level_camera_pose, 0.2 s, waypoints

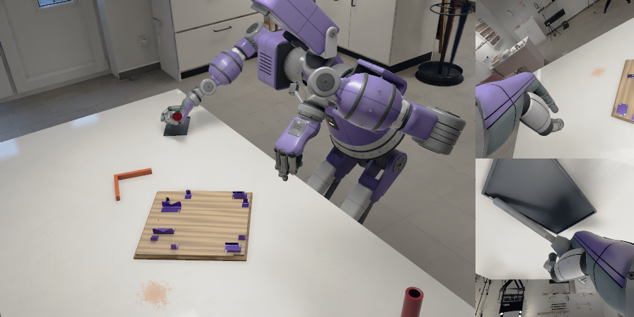R -361 892 1704, -97 -14 -22, -2 89 -46, 0, tips 35 64 102, 21 41 64, 6 40 64, -10 38 58. L 84 664 947, 0 100 0, 68 0 73, 5, tips 15 -32 124, 15 -62 125, 7 -44 74, -10 -41 66. Base. Camera 983, -3 55 84, 100 6 0
R410723676403486478498589454000t500500500i500500500m500500500r500500500 L521666487500600500568500573005t500500500i500500500m500500500r500500500 B500500500

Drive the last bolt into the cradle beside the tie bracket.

R411719673404486477499589454000i501507494m500505497r500501498 L521666487500600500568500573006t500501500
